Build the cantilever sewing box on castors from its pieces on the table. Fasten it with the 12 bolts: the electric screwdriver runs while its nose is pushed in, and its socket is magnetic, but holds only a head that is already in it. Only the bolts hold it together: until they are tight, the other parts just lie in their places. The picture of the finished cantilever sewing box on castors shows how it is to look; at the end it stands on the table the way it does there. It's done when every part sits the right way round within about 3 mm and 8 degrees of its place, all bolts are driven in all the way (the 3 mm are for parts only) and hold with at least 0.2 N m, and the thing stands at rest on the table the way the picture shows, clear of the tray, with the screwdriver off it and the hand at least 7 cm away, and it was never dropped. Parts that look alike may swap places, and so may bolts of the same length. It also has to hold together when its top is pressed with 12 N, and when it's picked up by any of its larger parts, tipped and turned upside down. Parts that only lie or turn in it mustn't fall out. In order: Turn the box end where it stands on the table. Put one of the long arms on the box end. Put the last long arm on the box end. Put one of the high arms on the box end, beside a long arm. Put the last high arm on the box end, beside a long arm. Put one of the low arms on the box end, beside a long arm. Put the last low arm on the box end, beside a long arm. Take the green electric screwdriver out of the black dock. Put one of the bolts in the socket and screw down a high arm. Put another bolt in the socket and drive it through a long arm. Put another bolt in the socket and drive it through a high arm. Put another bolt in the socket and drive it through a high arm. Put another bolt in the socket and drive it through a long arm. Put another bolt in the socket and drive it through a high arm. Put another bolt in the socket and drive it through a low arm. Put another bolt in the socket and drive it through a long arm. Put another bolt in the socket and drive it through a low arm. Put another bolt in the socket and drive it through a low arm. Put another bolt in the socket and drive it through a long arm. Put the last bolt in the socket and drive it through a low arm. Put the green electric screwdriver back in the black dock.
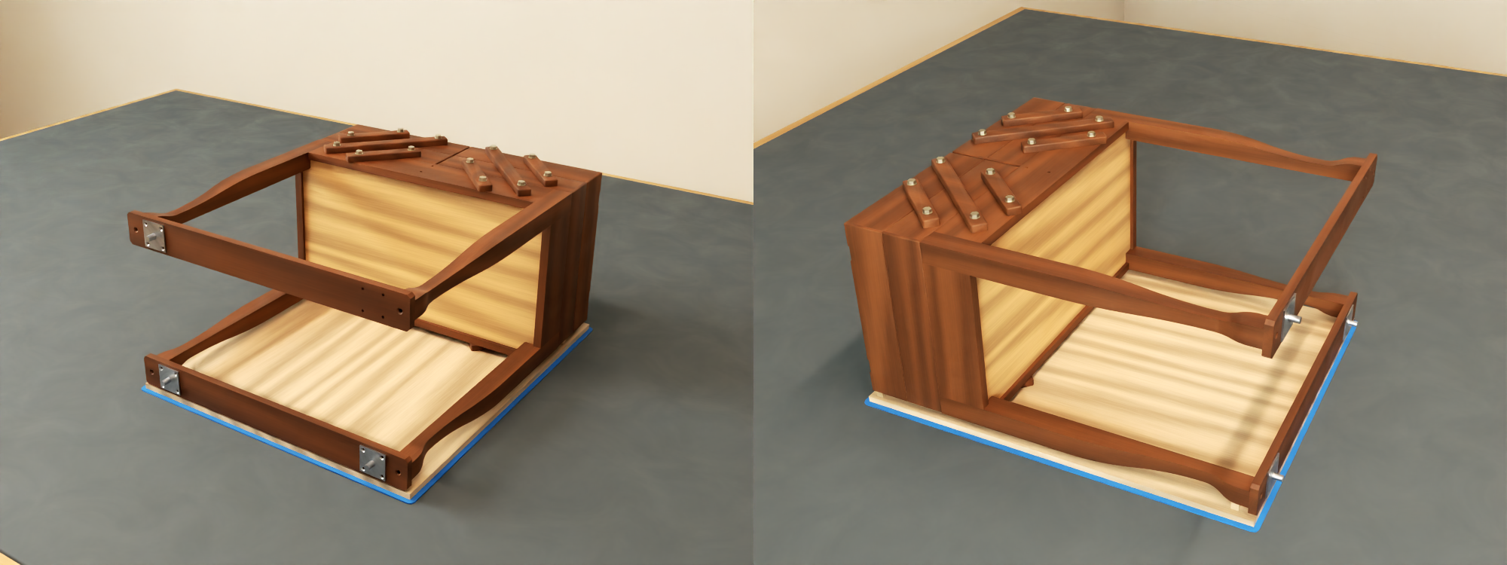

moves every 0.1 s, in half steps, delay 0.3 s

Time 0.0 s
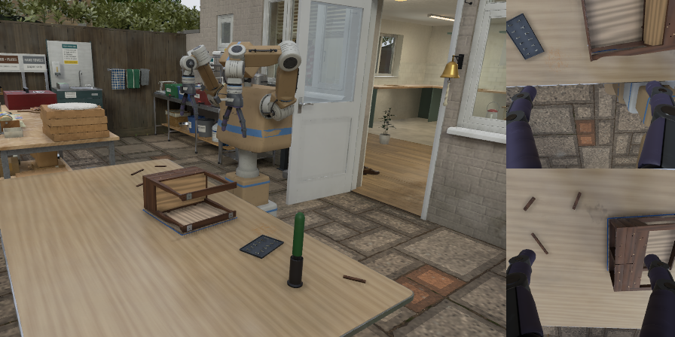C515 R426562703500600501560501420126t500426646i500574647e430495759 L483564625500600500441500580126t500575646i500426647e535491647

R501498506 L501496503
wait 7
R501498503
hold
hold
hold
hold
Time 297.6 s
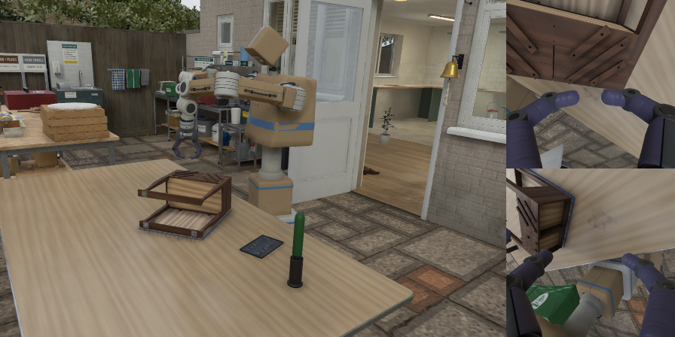C515 R417589732515586451501549587077t500449646i500543647e438519811 L434601652496598520401498488023t500520630i500480630e481520606

R489498510525520500500t500508500 L525482484531414475500
R491496510523520500500t500501500i500494499 L526480486532414471500e544524450
R491496510523520500500t500503499i500490498 L524480488531418467500
R491498510522520502500t500505499i500488498 L524480488532420465500
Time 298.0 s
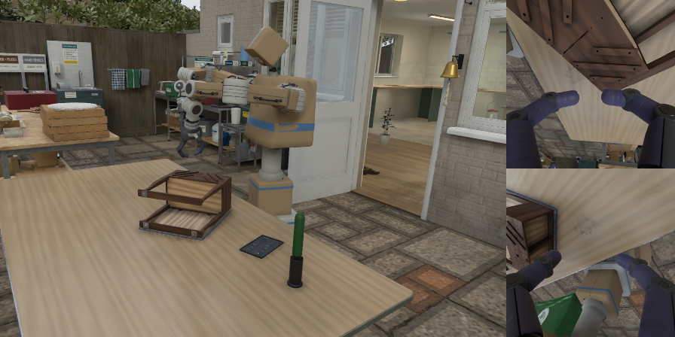C515 R414589734510593465513534593061t500459646i500537647e436514804 L438597649491593535428518433023t500520630i500480630e490526593

R491502510522520502500t500502500i500504501 L524484486535422462500
R491498510522520504500e502478455 L524480486535424460500
R489498511522520504500i500508501 L523480485536426458500e547526469
R489498511522520504500e503474451 L524482488537428454500
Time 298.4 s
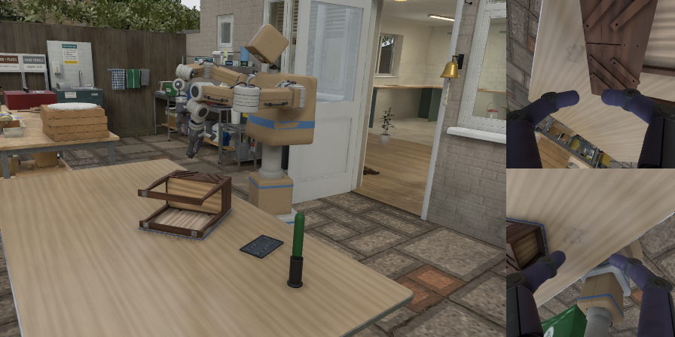C515 R412589736506598479527519594046t500464645i500527645e434510797 L442594646487586549484547413023t500520630i500480630e500531584

R492494508517518505500 L520480489534438457500
R494500509515514504500 L519488492528450464500
R494500507510510503500 L514490495521464475500
R498500506506506502500 L509492496512478485500
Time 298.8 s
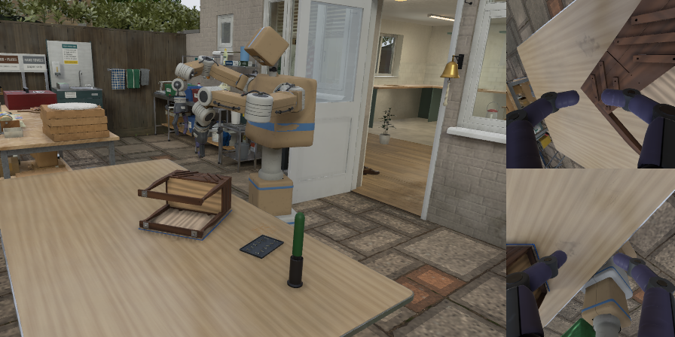C515 R409589739502600493540506591056t500463646i500535647e435505788 L447590644483577562543563435023t500520630i500480630e510536578

R501498504504504501500 L504494499506490493500
hold
L501498502500500500500
hold
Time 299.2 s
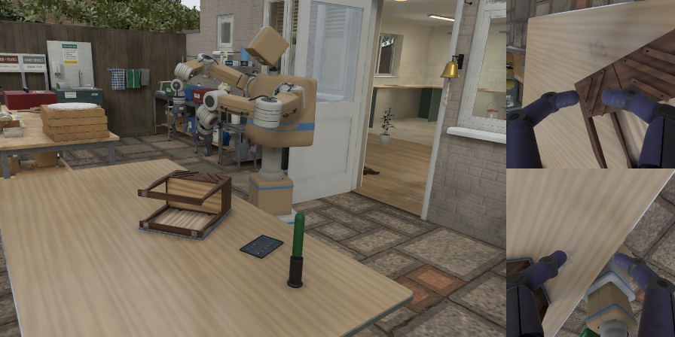C515 R408589740500600499546500589056t500463646i500536647e434504785 L448588642480571567566561455023t500520630i500480630e515538576

L503498503500500500500
B500501501
B499506509
B497517523
B495529539
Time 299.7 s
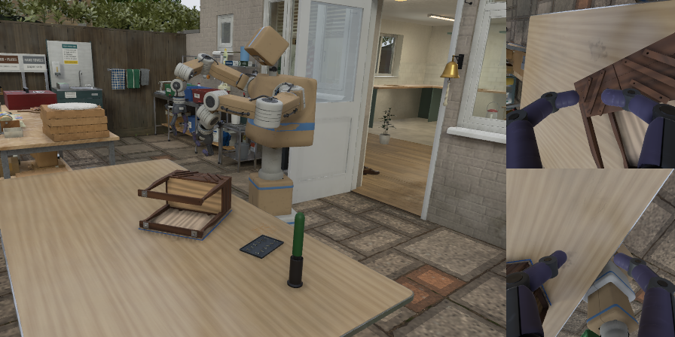C515 R408589740500600500547500588056t500463646i500536647e434504785 L449588642480571567566561456023t500520630i500480630e515538576

L507498492 B492539553
B490547564
B489551570
B489551570
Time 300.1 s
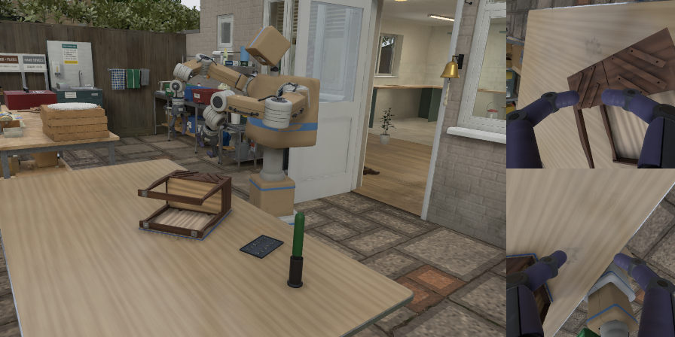C515 R409590723500600500540500592056t500463646i500536647e433504765 L458588629474571565569561461023t500520630i500480630e535538566

B489550569
B491544561
B493534547
B496524532
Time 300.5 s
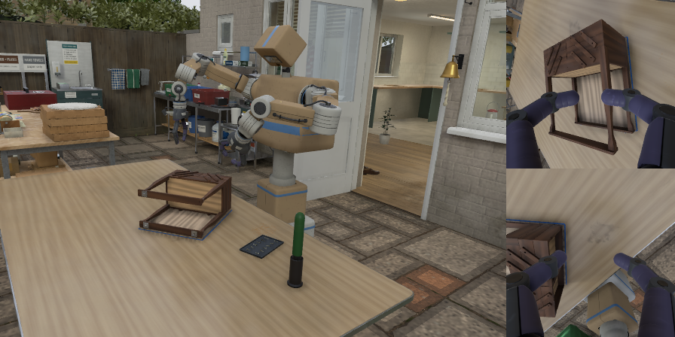C515 R421589681500600500521500598056t500463646i500536647e435504727 L488588598462571559576561476023t500520630i500480630e575538552

B498512516
B501509512
B504515521
B507526537
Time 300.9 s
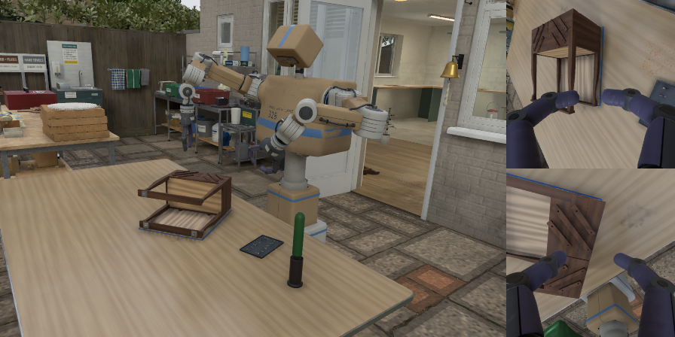C515 R433589656500600500509500600056t500463646i500536647e439504709 L509588583455571554578561485023t500520630i500480630e595538548

B508537552
B509546563
B510551571
B511551572
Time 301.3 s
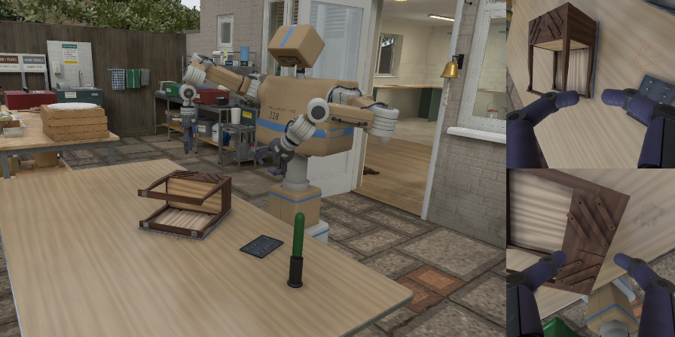C515 R437590641501600500501500600056t500463646i500536647e442504688 L519588573451571550579560491023t500520630i500480630e613538544

B511549569
B509544561
B507535549
B506525535
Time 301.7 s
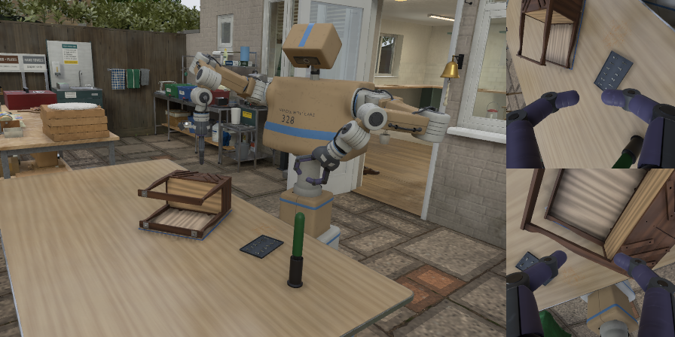C515 R459589600500600500481500598056t500463646i500536647e453504647 L552588550442571540579561507023t500520630i500480630e650538541

B503513518
B504508512
B509512520
B516521535
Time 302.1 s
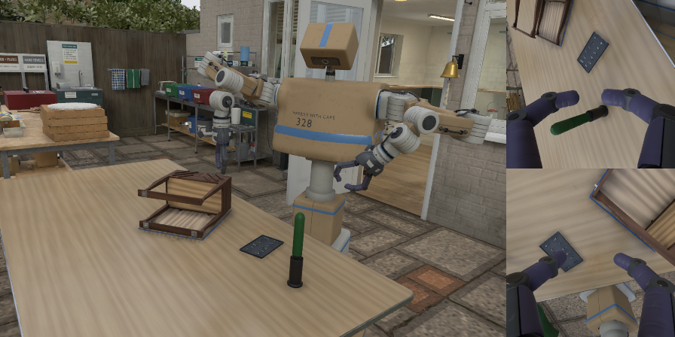C515 R477589577500600500468500595056t500463646i500536647e462504627 L576588539437571532577561517023t500520630i500480630e669538542

B522530550
B527537562
B530542571
B530543572
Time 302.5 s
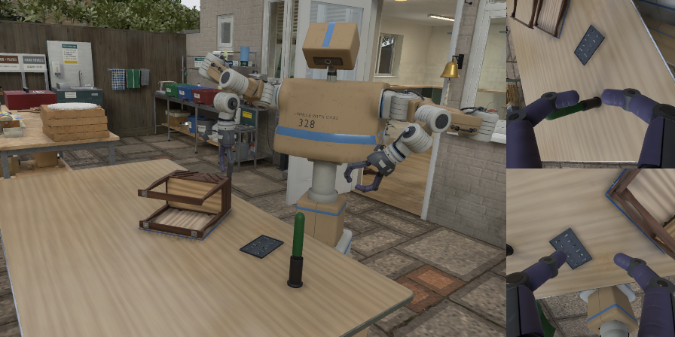C515 R484590563501600500462500592056t500463646i500536647e470504607 L586588533435571527576561523023t500520630i500480630e683538542

B529542569
B527538563
B523531552
B516522537
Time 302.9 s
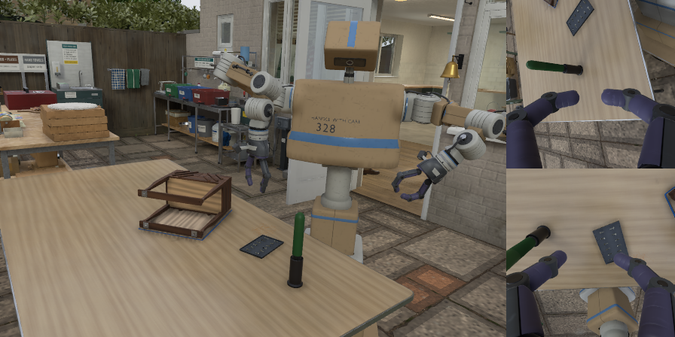C515 R514589527500600500444500583056t500463646i500536647e490504568 L619588518431571514570561538023t500520630i500480630e712538547

B508511519
hold
hold
hold
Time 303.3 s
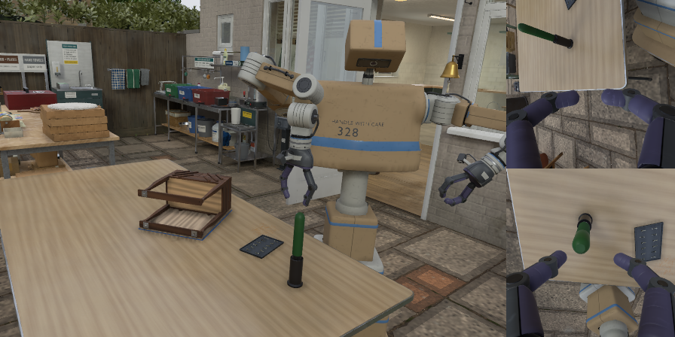C515 R537589507500600501434499575056t500463646i500536647e504504548 L643588512429571505564561547023t500520630i500480630e728538552

hold
hold
hold
hold
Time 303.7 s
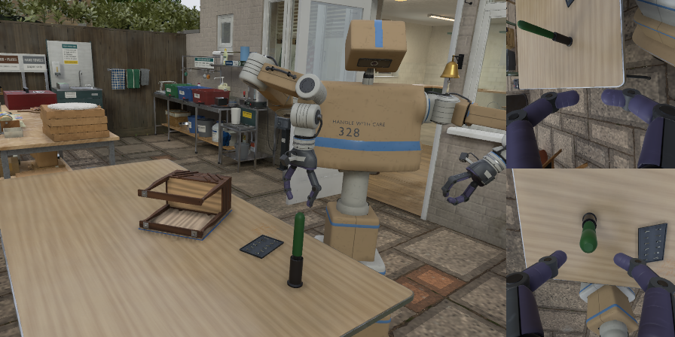C515 R537589507500600500433500574056t500463646i500536647e504504548 L643588512430571504564561547023t500520630i500480630e728538552

hold
hold
hold
hold
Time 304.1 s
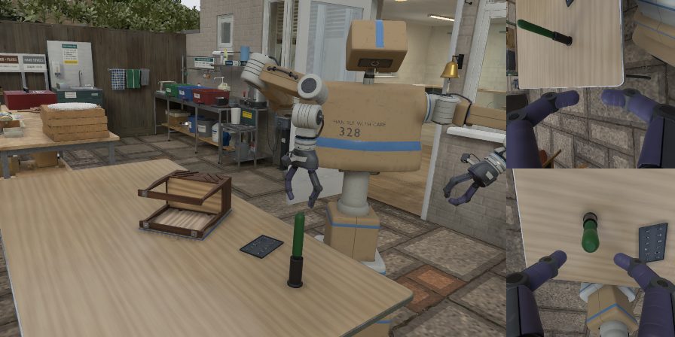C515 R537589507500600500433500574056t500463646i500536647e504504548 L643588512430571504564561547023t500520630i500480630e728538552

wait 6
R500506504t500501500
R500522504e508504495
R502542504t500503500i500496500
R502556504498500500500t500506499i500491499
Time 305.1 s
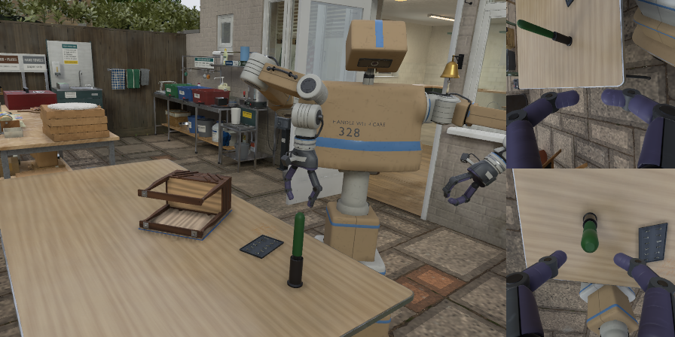C515 R537590507500600500433500575056t500463646i500536647e504504548 L643588512430571504564561547023t500520630i500480630e728538552

R502568504t500507499i500489498
R500570504t500500501i500501500
R500568504t500499501i500503501
R498568504
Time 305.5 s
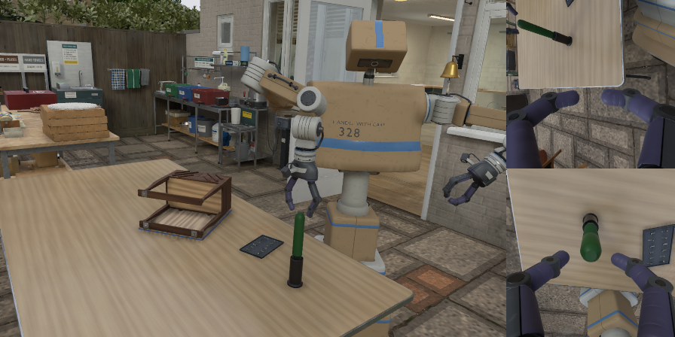C515 R538601507500600500433500575043t500469645i500528646e505510546 L643588512430571504564561547023t500520630i500480630e728538552

R498560502t500501500i500500501
R496546502i500499500e507526491
R496534502t500503499i500496499
R498522502t500501500i500499500
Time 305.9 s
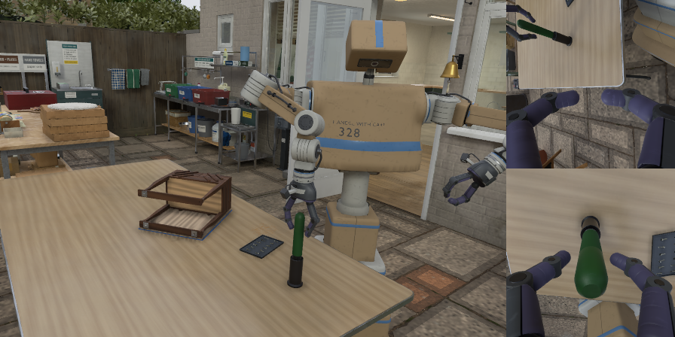C515 R538615507500600500433500575047t500468646i500531647e505519543 L643588512430571504564561547023t500520630i500480630e728538552

R500514502498500500500
hold
hold
R498496504
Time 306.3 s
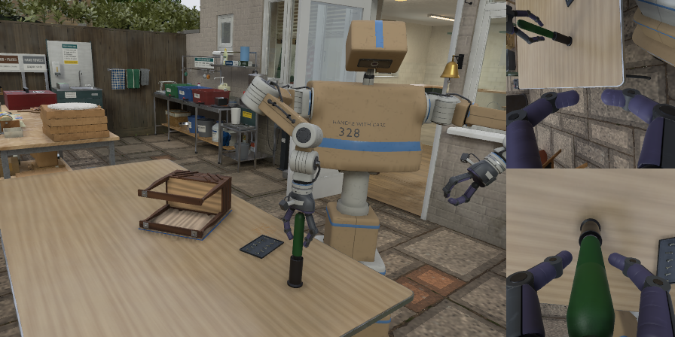C515 R538622507500600500433500575043t500470646i500530647e506522542 L643588512430571504564561547023t500520630i500480630e728538552

hold
hold
hold
hold
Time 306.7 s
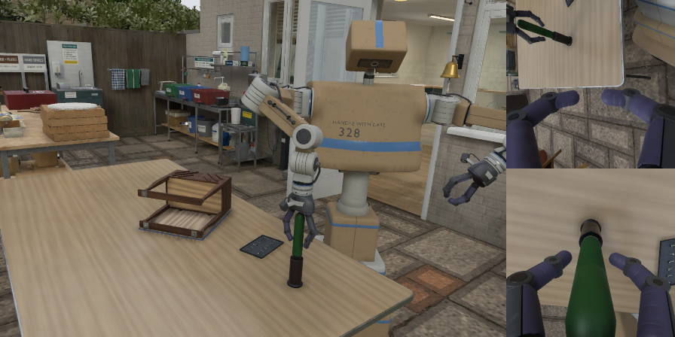C515 R538622508500600499433501575044t500469646i500530647e506522542 L643588512430571504564561547023t500520630i500480630e728538552

hold
Rt500501500i500499500
R498500502
R498502502t500502499i500497499
R498504502t500506498i500492498
R500504502t500509498i500487497
R500502502t500510498i500485496
R500502502t500497501i500504501
Rt500495502i500507502
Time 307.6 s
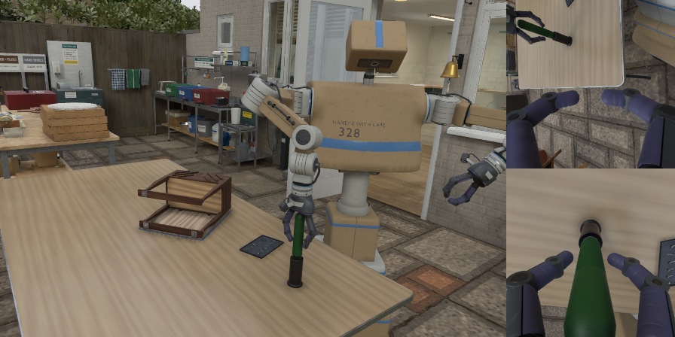C515 R538622507500600499433500575034t500474645i500525646e506522542 L643588512430571504564561547023t500520630i500480630e728538552

Rt500495502i500507503
R498500502t500499501i500503501
hold
Rt500504500i500495500
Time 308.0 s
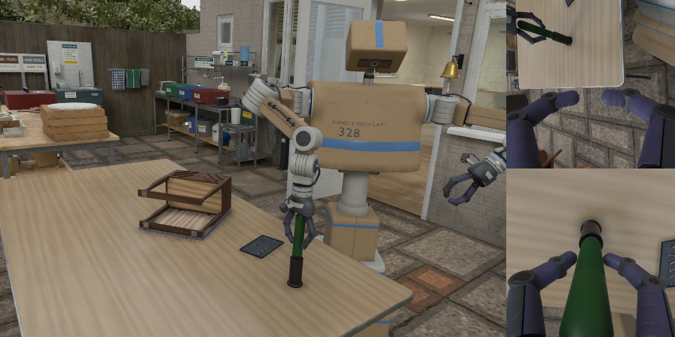C515 R538623507500600499433501575035t500474646i500525646e506523542 L643588512430571504564561547023t500520630i500480630e728538552

Rt500506500i500494500
Rt500506500
Rt500506500i500494500
Rt500502499i500498499
Rt500510496i500485495
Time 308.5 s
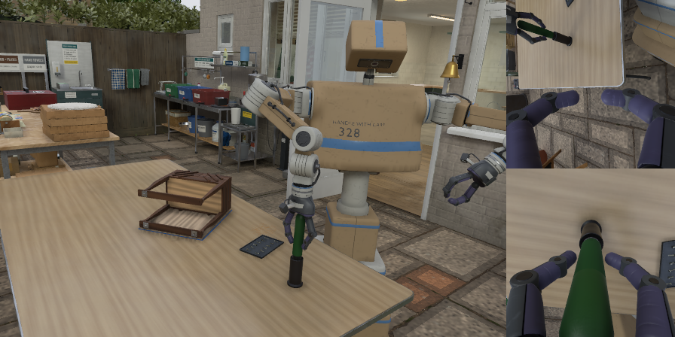C515 R538623507500600499433501575029t500477646i500523647e506523542 L643588512430571504564561547023t500520630i500480630e728538552

Rt500521491i500470486
Rt500530485i500459476
Ri500460477
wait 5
Rt500525489i500465482
Rt500511496i500484494
Rt500499500i500501500
Rt500497500i500503500
Rt500496500i500504500
Rt500491500i500509500
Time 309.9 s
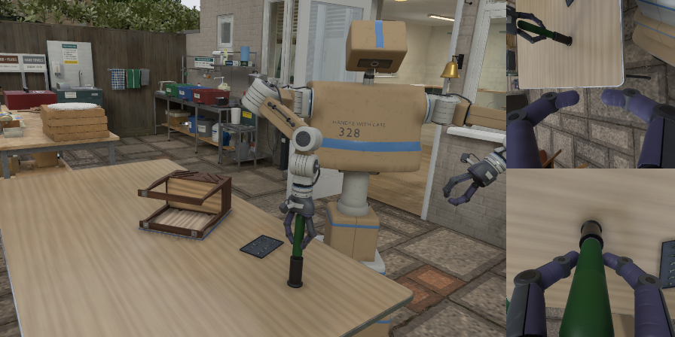C515 R538623507500600499433501575025t500479646i500521646e506523542 L643588512430571504564561547023t500520630i500480630e728538552

hold
Rt500495500i500505500
Rt500499500
R498498502
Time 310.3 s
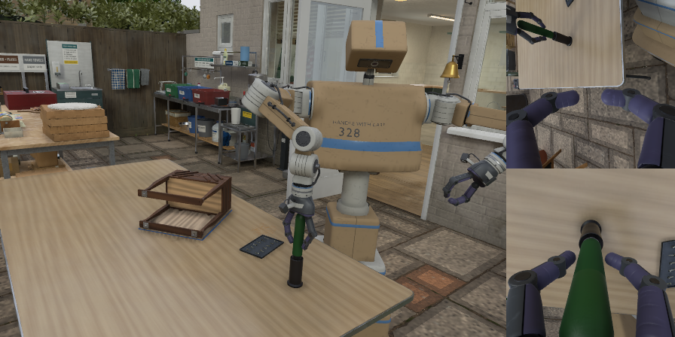C515 R538623507500600499433501575042t500470646i500529647e506523542 L643588512430571504564561547023t500520630i500480630e728538552

R498496502
R498494502
R500492504
R500492504
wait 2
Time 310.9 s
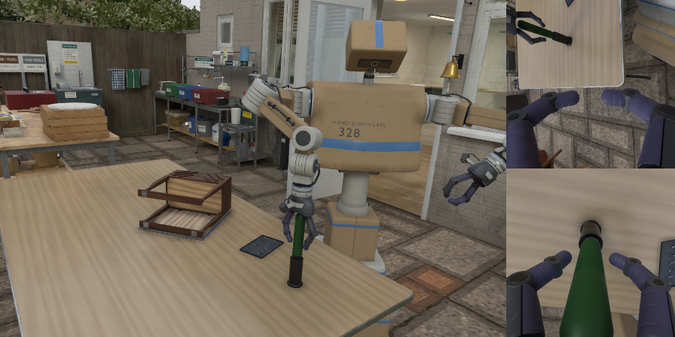C515 R538623507500600499433500575044t500469646i500530647e506522542 L643588512430571504564561547023t500520630i500480630e728538552

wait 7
Rt500501500i500499500
R500500502
Rt500503499i500496499
R500502502t500506499i500491498
Rt500510498i500486497
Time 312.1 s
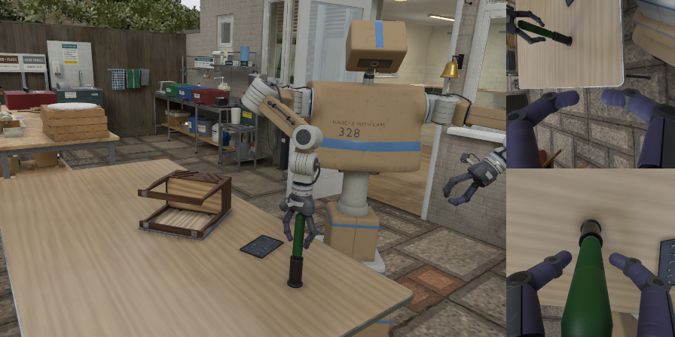C515 R538622507500600499433501575043t500470646i500530647e506522542 L643588512430571504564561547023t500520630i500480630e728538552

R498502502t500512497i500483495
Rt500498501i500502501
Rt500495501i500507502
R498500504t500494502i500508503
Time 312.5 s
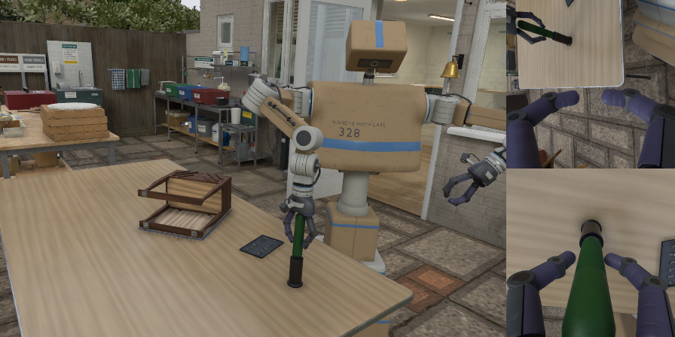C515 R538623507500600499433500575027t500477645i500521645e506523542 L643588512430571504564561547023t500520630i500480630e728538552

Rt500497501i500504502
Rt500500501i500501500
Rt500501499i500499499
Rt500506499i500493499
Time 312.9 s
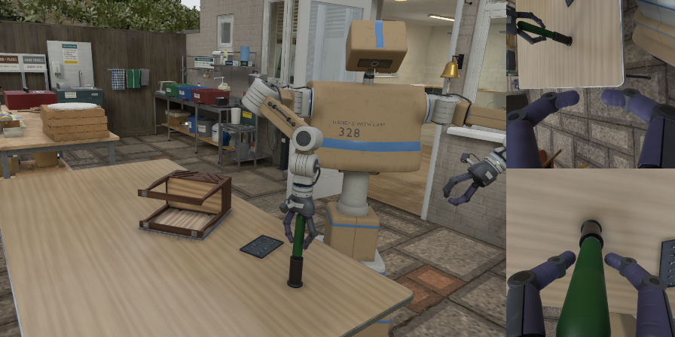C515 R538623507500600499433501575038t500473646i500527647e506523542 L643588512430571504564561547023t500520630i500480630e728538552

Rt500506500i500495500
Ri500495500
Rt500499500i500495500
R498500502i500495500
Rt500508498i500492498
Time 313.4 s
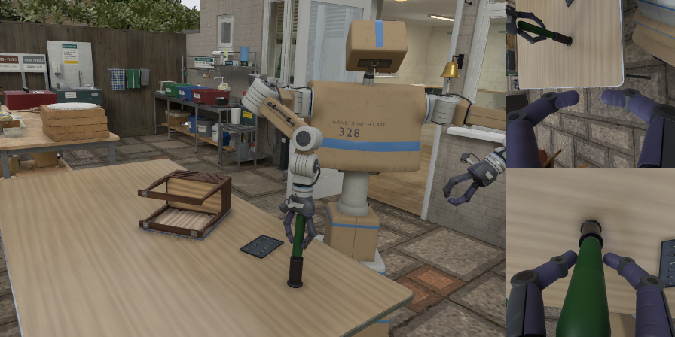C515 R538623507500600499433501575028t500477647i500522647e506523542 L643588512430571504564561547023t500520630i500480630e728538552

Rt500519494i500477490
Rt500528488i500464480
Rt500529486i500460477
Rt500529486i500460477
hold
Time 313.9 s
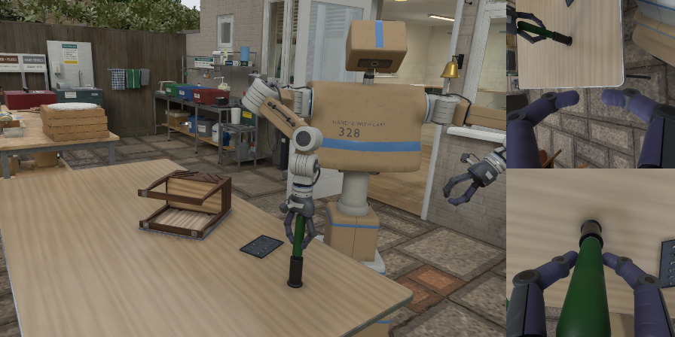C515 R538623507500600499433501575024t500479646i500519646e506523542 L643588512430571504564561547023t500520630i500480630e728538552

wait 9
R498496502
R498494502
R498490502
R498488504
R500486504
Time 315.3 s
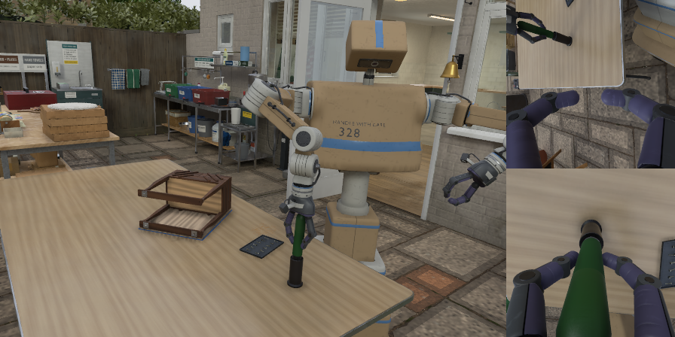C515 R538623507500600499434501575023t500479646i500519646e506523542 L643588512430571504564561547023t500520630i500480630e728538552

R500482502
R500474500
R500466502
R500454502
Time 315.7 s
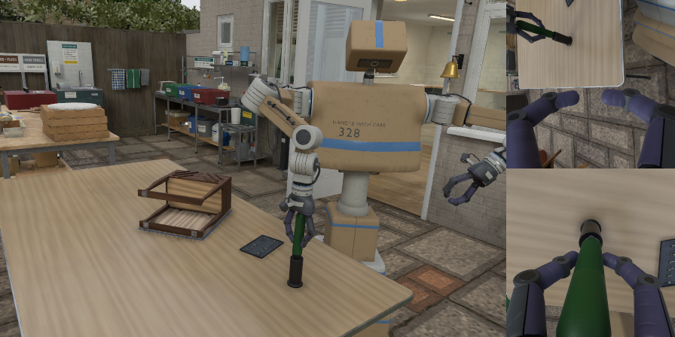C515 R538621507500600499433501575023t500480646i500519646e506521542 L643588512430571504564561547023t500520630i500480630e728538552

R500440504
R498424504500500498500
R498412502
R498402504
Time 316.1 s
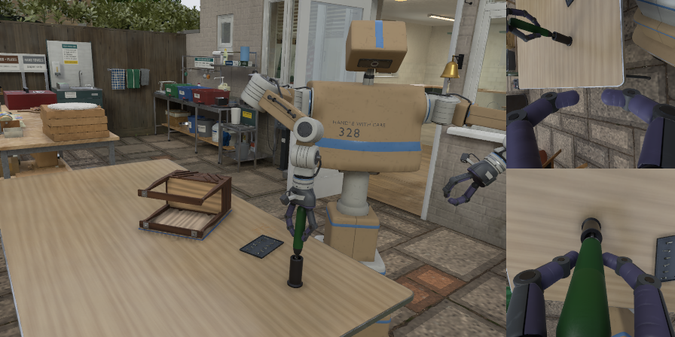C515 R538614507500600499433501575023t500480646i500519646e505516543 L643588512430571504564561547023t500520630i500480630e728538552

R497398506498500498500
R495394513
R498398522498500498500e495440533
R501412528e503438534
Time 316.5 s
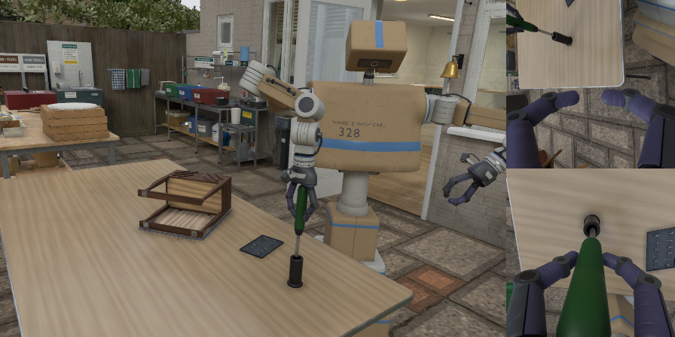C515 R538596508501600498433502575023t500480646i500519646e503505548 L643588512430571504564561547023t500520630i500480630e728538552

R502430526500500498500
R502458518
R499480510e507486507
R498492504
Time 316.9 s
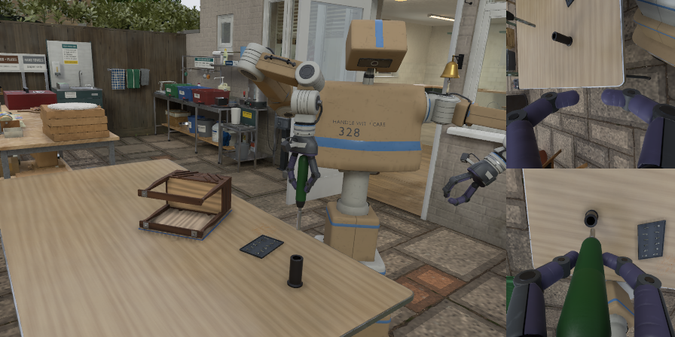C515 R538577512502600496433504574023t500480646i500519646e501494556 L643588512430571504564561547023t500520630i500480630e728538552

hold
hold
hold
hold
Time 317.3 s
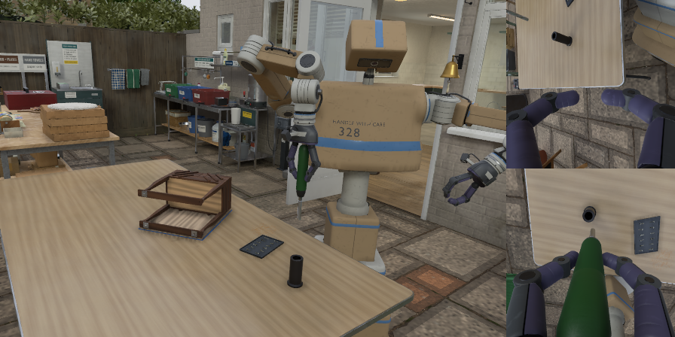C515 R538574513503600497433504574023t500480646i500519646e502492557 L643588512430571504564561547023t500520630i500480630e728538552

hold
B499498497
B496493487
B490485472
B484477456
B480470444
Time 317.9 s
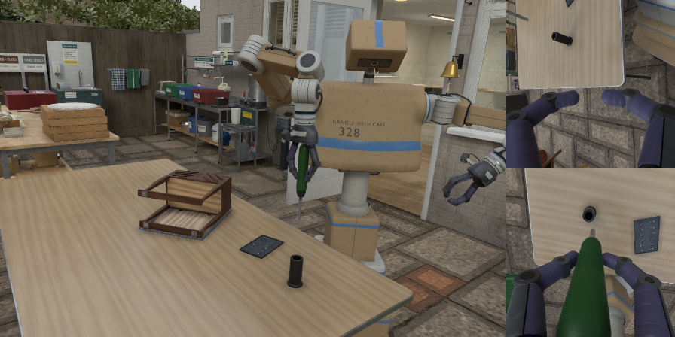C515 R537574513502600497434504575023t500480646i500519646e500492559 L642588512430571505564561546023t500520630i500480630e726538551

B476465434
B474463429
B473461427
B473461428
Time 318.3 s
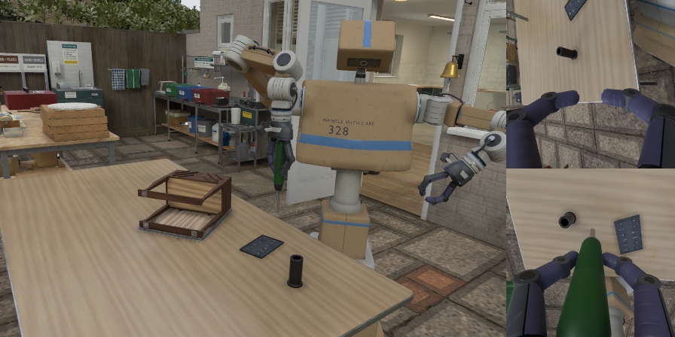C515 R514574532502600496445504583023t500480646i500519646e482492585 L618588516431571514570561537023t500520630i500480630e704538542

Ri500461478 B477467437
B480471445
Rt500529486 B486478460
B491486475
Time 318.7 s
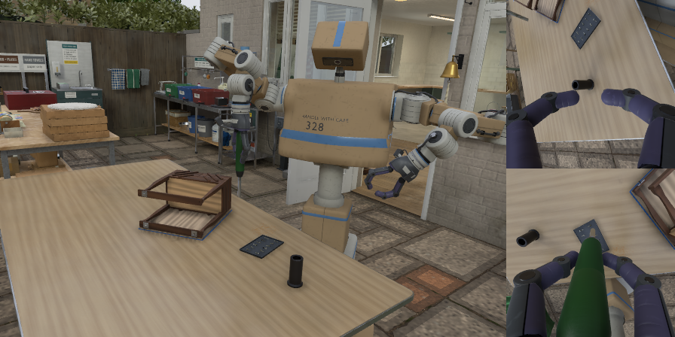C515 R486574564501600496463504593023t500480646i500519646e465492622 L584588527435571528576561522023t500520630i500480630e674538535

B496493488
B499492487
B499484474
B497474459
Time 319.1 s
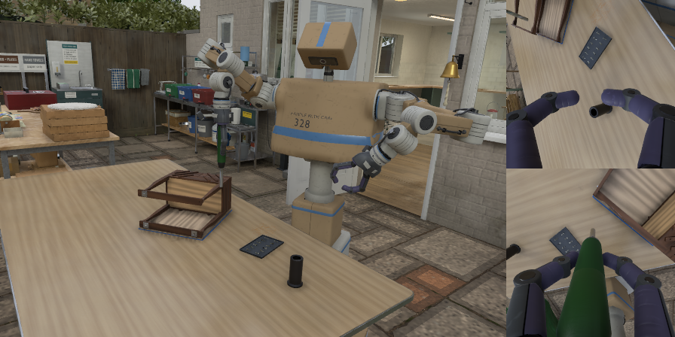C515 R474574582501600496472505596023t500480646i500519646e461492637 L568588536439571534578561514023t500520630i500480630e662538534

B495465446
B494459436
B493454428
B492454427
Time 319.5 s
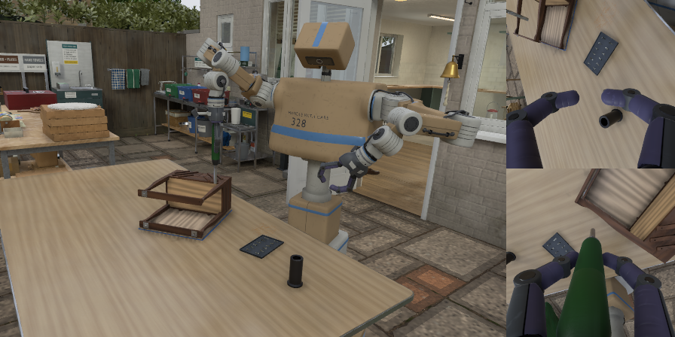C515 R463574595500600496481504598023t500480646i500519646e453492657 L553588541442571540579561507023t500520630i500480630e641538531

B492455429
B494459436
B495465445
B496473458
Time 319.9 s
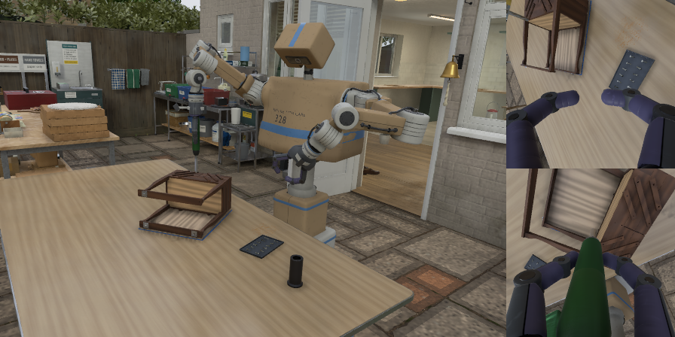C515 R441574632500600496501504600023t500480646i500519646e444492694 L518588561451571551579561491023t500520630i500480630e603538533

B498483474
hold
hold
Rt500529485
